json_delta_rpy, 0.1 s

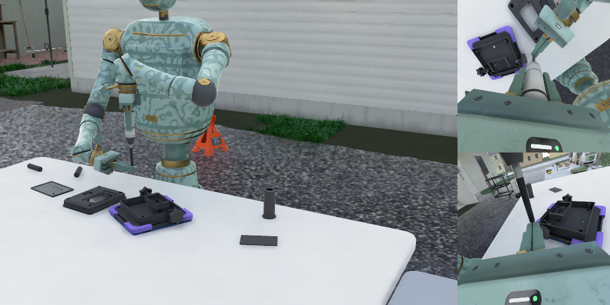R 373 71 120, -17 97 -19, 98 17 0, 1. L 373 80 282, 1 -1 -100, -84 -54 0, 34. Base. Camera 1780 1327 742, -82 -49 -29, -51 86 -1

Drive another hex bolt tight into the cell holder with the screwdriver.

{"right": {"grip": 0.00}, "left": {"grip": 0.00}}
